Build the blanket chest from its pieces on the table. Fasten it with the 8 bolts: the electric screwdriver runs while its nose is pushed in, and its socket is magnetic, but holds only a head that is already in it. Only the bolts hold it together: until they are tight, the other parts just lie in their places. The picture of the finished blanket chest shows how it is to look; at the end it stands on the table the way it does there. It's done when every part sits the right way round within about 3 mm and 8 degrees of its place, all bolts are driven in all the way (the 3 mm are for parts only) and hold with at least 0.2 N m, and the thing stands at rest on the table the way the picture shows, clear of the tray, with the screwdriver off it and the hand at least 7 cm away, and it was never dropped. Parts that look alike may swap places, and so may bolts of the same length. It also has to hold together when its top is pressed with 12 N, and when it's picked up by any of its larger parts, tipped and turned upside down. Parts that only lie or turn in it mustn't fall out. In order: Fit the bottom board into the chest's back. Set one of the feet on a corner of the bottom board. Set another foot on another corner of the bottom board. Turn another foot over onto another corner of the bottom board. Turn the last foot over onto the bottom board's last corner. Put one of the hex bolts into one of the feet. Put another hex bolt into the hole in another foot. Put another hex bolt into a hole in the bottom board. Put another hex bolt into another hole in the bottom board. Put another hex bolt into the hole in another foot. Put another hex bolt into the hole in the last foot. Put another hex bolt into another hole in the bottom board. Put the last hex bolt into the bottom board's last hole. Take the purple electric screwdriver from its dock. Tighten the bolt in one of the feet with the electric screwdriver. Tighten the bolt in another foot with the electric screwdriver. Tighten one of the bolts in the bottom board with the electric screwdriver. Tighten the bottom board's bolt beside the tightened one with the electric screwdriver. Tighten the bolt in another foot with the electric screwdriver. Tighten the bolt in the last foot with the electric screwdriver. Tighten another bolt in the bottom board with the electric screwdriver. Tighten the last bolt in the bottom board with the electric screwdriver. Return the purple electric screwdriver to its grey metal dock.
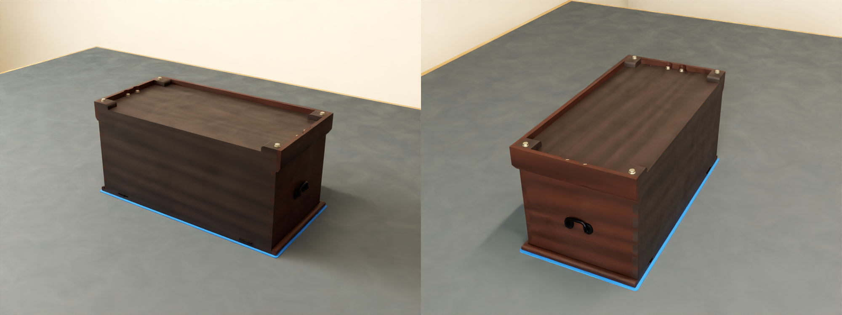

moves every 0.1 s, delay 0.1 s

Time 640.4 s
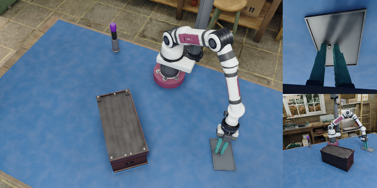C555 R589768352492595469597500474013

R500501500
R500501500500500500487
hold
hold
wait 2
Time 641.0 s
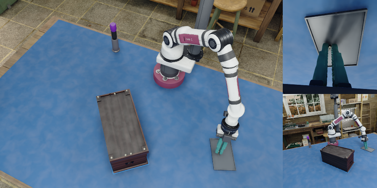C555 R589768352492595469597500474006

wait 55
R500500500
R499492500
R497482502
R487475506
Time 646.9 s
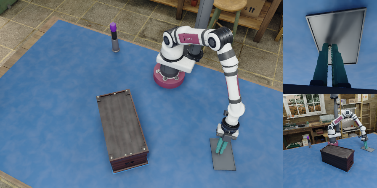C555 R589764353492595469597499474006

R476473510
R465472515
R459473518
R456475519501500504500
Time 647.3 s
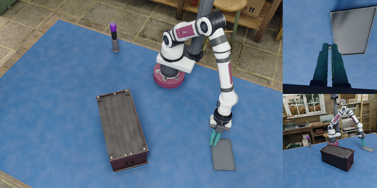C555 R575753359493595468597498475006

R456478520502498507500
R455480520506496513500
R454481519509494519500
R454481519512493522500
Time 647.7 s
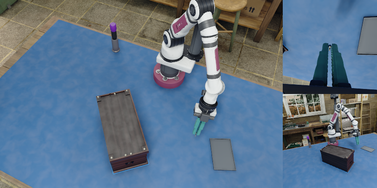C555 R556744367480594474597516481006

R455481520515492523500
R454481520518493522500
R453481520520494520500
R453482520521495517500
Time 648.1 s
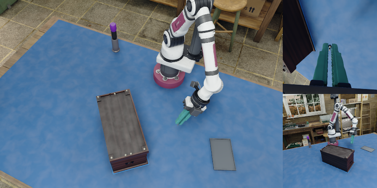C555 R537736376455589493589546500006

R454483520523496515500
R453483520525498513500
R453484520526499511500
R453485521527500507500
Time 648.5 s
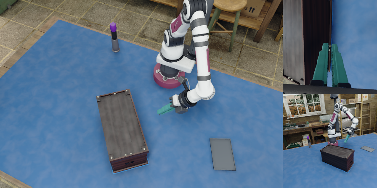C555 R520729383441579516581556519006

R453485522527502504500
R452486523527504501500
R452487522527505498500
R452489521527507495500
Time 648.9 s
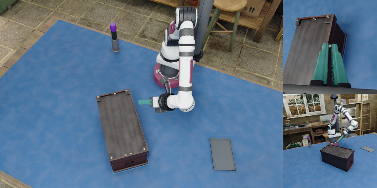C555 R497723394443564551582544538006

R452492521526509492500
R454495520524510489500
R458497518521511486500
R463501516516510487500
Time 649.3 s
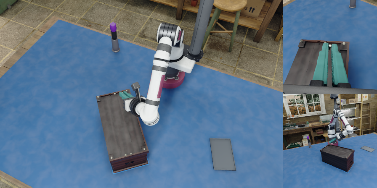C555 R478720402463550578593515534006

R469507514511508490500
R478513510506505494500
R486517507503502497500
R493516504
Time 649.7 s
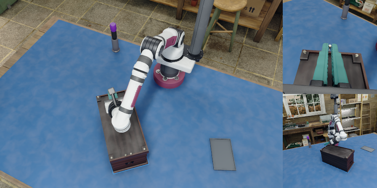C555 R468725407475545586596502527006

R498513502
R500508500
R500503500
hold
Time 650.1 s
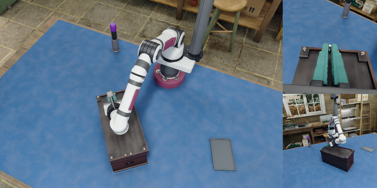C555 R468728407475545586596502527006

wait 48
R500501500
R500504500
R499505500
R499505500
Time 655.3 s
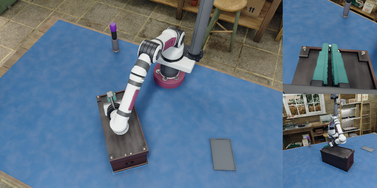C555 R468730407475544586596502527006

R500504500
R500503500
R500502500
R500502500
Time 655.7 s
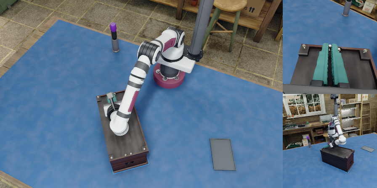C555 R468731407475545586596502527006

hold
hold
R500500499
hold
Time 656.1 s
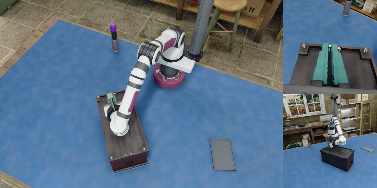C555 R468731407475545586596502527006

hold
R501500501
hold
R500500501
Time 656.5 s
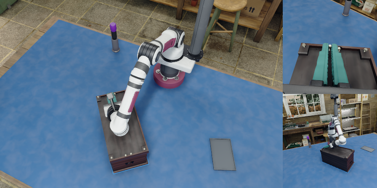C555 R468732407475545586596502527006

hold
R499500500
hold
R500501500
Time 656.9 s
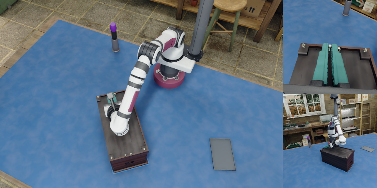C555 R468731407475545586596502527006

hold
R500502500
hold
hold
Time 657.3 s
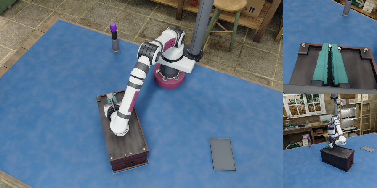C555 R468732407475544586596502527006

hold
hold
hold
hold
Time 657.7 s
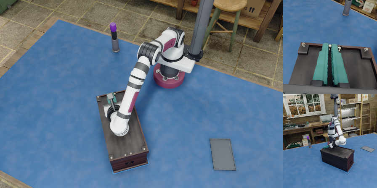C555 R468732407475545586596502527006

hold
hold
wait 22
R500500500500500500515
R500500500500500500504
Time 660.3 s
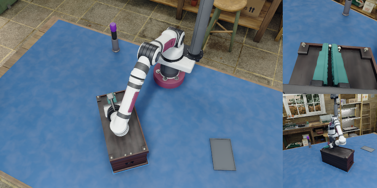C555 R468732407475545586596502527011

hold
hold
hold
hold
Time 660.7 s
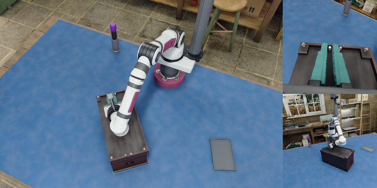C555 R468732407475545586596502527010

hold
hold
hold
hold
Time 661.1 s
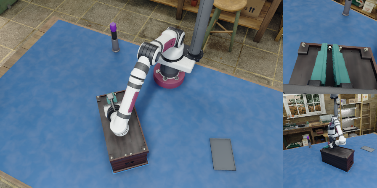C555 R468732407475545586596502527010

hold
hold
hold
hold
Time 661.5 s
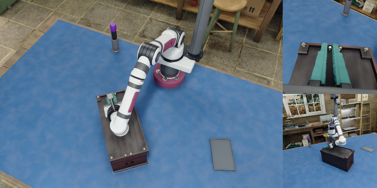C555 R468732407475545586596502527010

hold
hold
hold
hold
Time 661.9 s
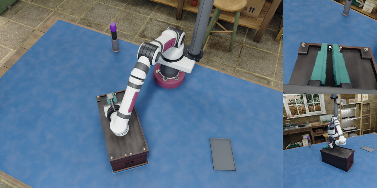C555 R468732407475545586596502527010

hold
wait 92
R500499500
R500492501
R499485503500500500540
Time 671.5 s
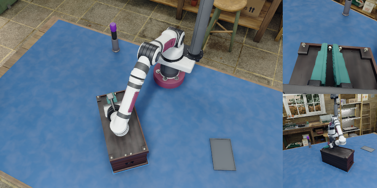C555 R468731407475545586596502527010

R498481515500500500540
R498480530500500500540
R497483541500501500531
R496486546500502500500
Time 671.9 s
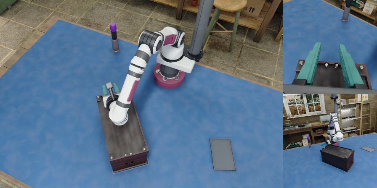C555 R466723419475545586596502527051

R495489548498506500500
R495492549496510501500
R496493550494513501500
R497493550493515501500
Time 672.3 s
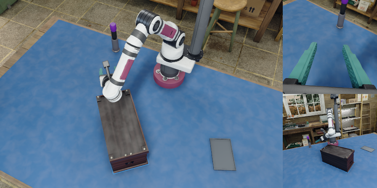C555 R464719440485550585599504515054

R497494550493516501500
R497495550494516501500
R497496551494515501500
R498496550494515501500
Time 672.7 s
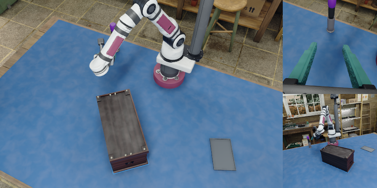C555 R463717461504559580599505491054

R498497549494515501500
R497498548494515502500
R497500548493515502500
R497501548493515501500
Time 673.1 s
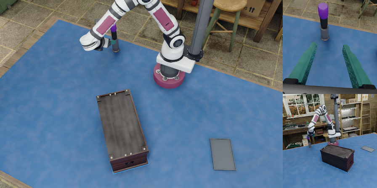C555 R461717482520568570595505468054

R497502549493515501500
R497503550494516502500
R500507548495514502500
R503512544496510501500
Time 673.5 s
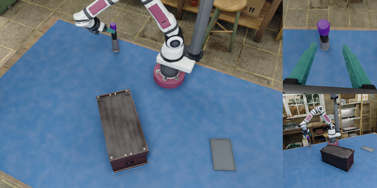C555 R461718502534575556585501447054

R507519535498505501500
R511524525
R511523518
R509521514
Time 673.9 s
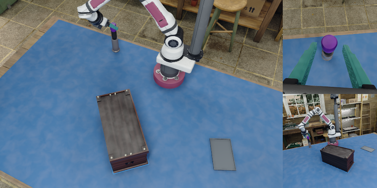C555 R464727514536577553582501443054

R507517511500500500500
R506512508
R504507505
hold
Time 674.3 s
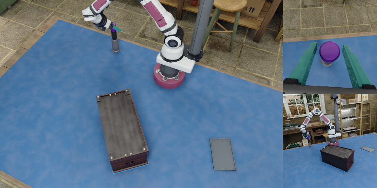C555 R467733518536577553582501443054

hold
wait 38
R499500500500500500460
R499500500500500500460
R499500501500500500460
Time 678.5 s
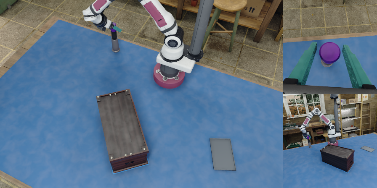C555 R467733518536577553582501443050

R499500501500500500460
R499500501500500500490
R499500501500500500490
R499500501501500500490
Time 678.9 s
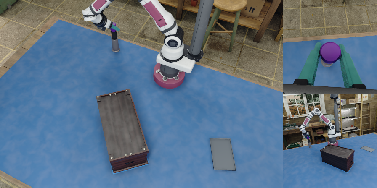C555 R467733518537577553582500443035

hold
hold
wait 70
R499493500
R499482500
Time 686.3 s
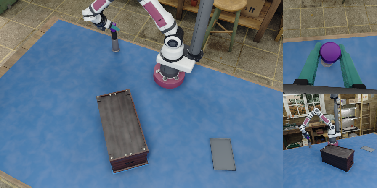C555 R466732518537576553582500443035

R499469500
R498458500500500500500
R499451498
R502449495
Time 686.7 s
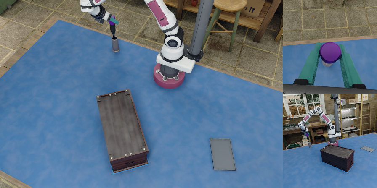C555 R466715518536577553582501443035

R505456482501507500500
R507468465500517500500
R509477454500525499500
R511482450500529499500
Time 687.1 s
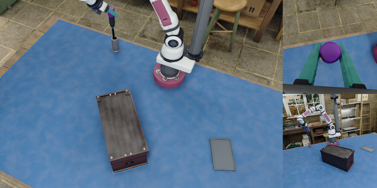C555 R469700505546577545569501428035

R510486450500531499500
R509488450499532500500
R509489449499532500500
R508489449500531499500
